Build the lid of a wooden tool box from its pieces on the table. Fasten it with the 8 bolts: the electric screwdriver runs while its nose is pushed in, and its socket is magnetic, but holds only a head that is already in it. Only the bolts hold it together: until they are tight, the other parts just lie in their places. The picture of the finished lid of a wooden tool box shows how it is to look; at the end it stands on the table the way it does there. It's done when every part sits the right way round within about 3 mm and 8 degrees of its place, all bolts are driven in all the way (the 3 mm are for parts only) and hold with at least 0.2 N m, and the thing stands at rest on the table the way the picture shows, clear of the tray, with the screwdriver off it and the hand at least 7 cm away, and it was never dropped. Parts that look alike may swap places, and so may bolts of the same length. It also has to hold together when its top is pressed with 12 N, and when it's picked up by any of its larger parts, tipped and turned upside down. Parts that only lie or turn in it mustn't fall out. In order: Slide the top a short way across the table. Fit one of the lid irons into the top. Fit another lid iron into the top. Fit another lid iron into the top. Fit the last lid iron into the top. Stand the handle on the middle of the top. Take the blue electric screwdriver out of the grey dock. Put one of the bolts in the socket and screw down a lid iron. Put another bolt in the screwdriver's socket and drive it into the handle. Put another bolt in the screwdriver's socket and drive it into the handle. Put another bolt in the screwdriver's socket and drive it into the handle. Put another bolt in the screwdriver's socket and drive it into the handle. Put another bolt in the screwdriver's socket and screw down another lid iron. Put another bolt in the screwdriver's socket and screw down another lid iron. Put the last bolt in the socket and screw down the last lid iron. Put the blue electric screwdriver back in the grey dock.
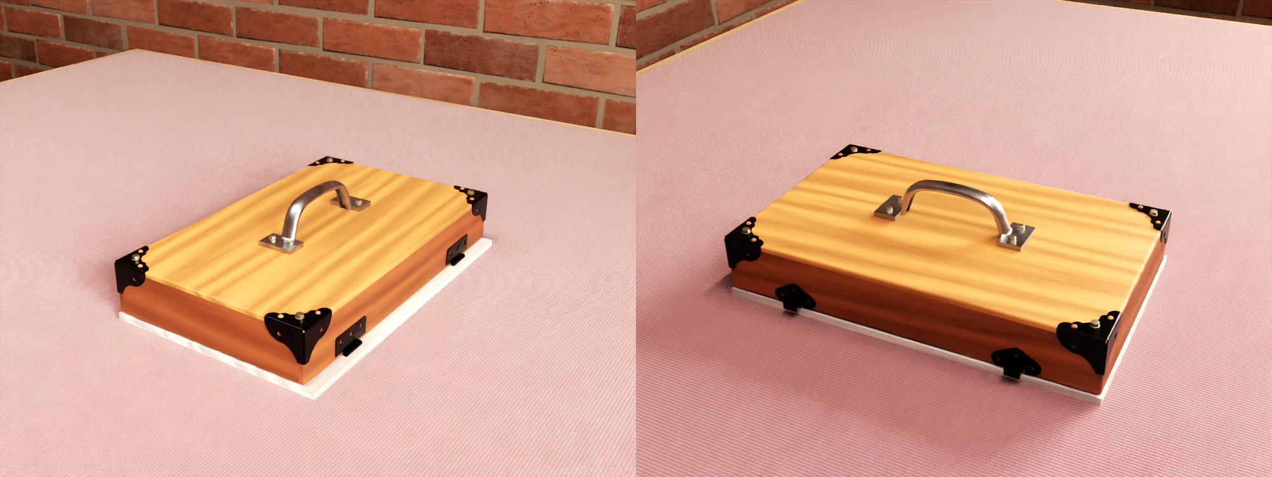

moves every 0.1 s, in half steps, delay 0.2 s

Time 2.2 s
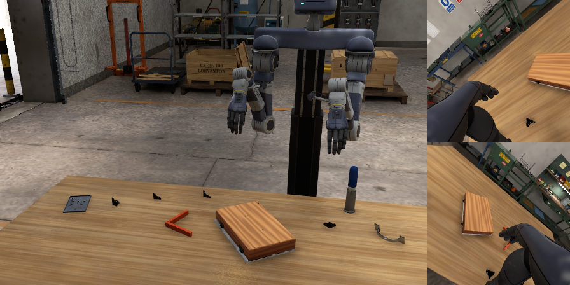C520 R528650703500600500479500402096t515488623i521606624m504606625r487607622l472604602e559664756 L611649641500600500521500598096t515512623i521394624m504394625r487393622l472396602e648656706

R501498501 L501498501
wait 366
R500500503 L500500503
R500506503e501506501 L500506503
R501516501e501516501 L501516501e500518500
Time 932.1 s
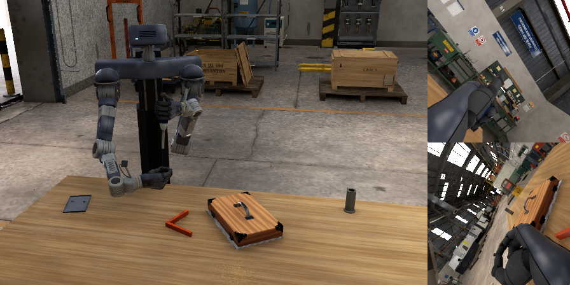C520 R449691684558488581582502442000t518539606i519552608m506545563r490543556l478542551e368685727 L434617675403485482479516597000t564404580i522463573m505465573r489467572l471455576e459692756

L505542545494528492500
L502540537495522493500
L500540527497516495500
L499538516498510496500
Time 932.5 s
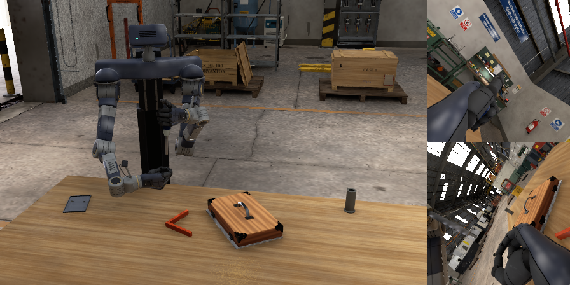C520 R449691684558488581582502442000t518539606i519552608m506545563r490543556l478542551e368685727 L435627685401489503500520598000t564404580i522464573m505465573r489467572l471455576e462695761

L502536507
L502530504
L500522503
hold
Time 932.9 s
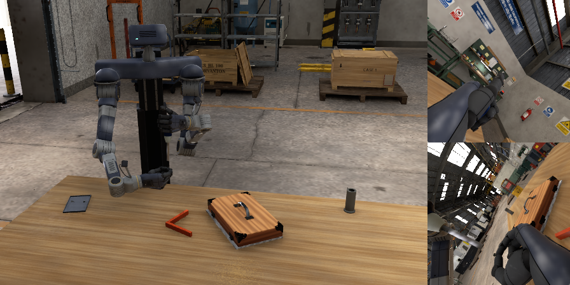C520 R449691684558488581582502442000t518539606i519552608m506545563r490543556l478542551e368685727 L435636688401491508506521598000t564404580i522464573m505465573r489467572l471455576e463697765

hold
L497498503
hold
hold
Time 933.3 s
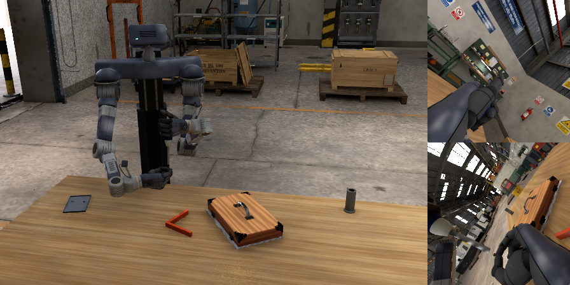C520 R449691684558488581582502442000t518539606i519552608m506545563r490543556l478542551e368685727 L435638688401491509506521598000t564404580i522464573m505465573r489467572l471455576e463698766

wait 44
L499502501
Ri501497499 L496508502
L495508503
hold
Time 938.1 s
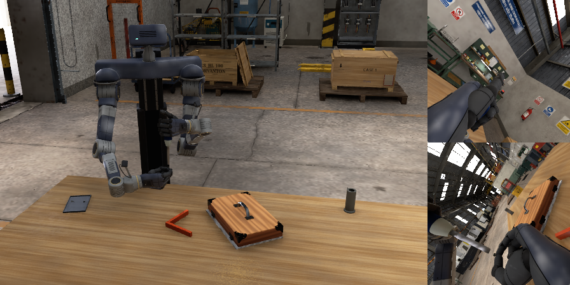C520 R449691684558488581582502442000t518539606i519552608m506545563r490543556l478542551e368685727 L435638688401491509506521598000t564404580i522464573m505465573r489467572l471455576e463698767

hold
Rt500505498i500496498
hold
hold
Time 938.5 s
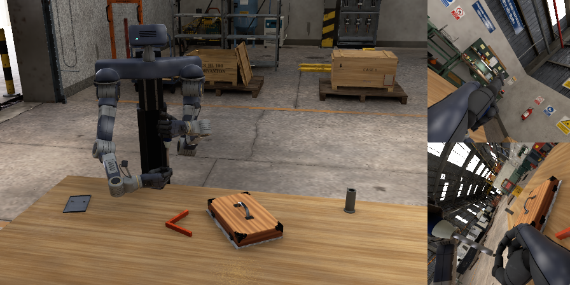C520 R449691684558488581582502442000t517540605i520552609m506545563r490543556l478542551e368685727 L434639688401491509506521598000t564404580i522464573m505465573r489467572l471455576e463698768

Ri501495497
hold
hold
hold
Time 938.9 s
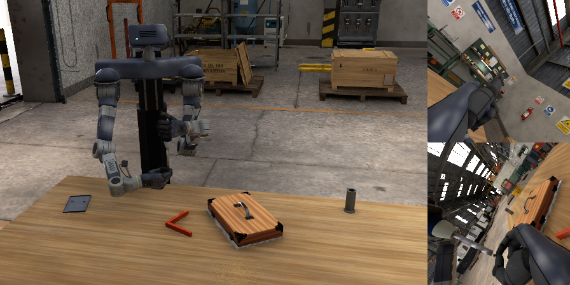C520 R449691684558488581582502442000t517540605i519552609m506545563r490543556l478542551e368685727 L434639688401491509506521598000t564404580i522464573m505465573r489467572l471455576e463698768

hold
L499500501
L499502501
L500504503
Rt502504498 L500502503
